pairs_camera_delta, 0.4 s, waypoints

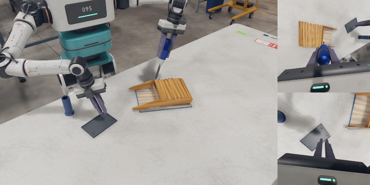R -170 85 1047, 27 74 62, 96 -23 -15, 11. L 123 -190 1123, -23 84 50, -88 4 -47, 37. Base. Camera 809, 0 -77 -63

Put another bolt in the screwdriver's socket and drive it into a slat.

R: position x=-23 y=+43 z=-21 rotation rx=-13.8 ry=-27.3 rz=-8.9 | L: position x=+62 y=-20 z=+21 rotation rx=+6.8 ry=+1.1 rz=-11.4 grip=-10 | base forward=+0 left=+0 turn_left=+0.0
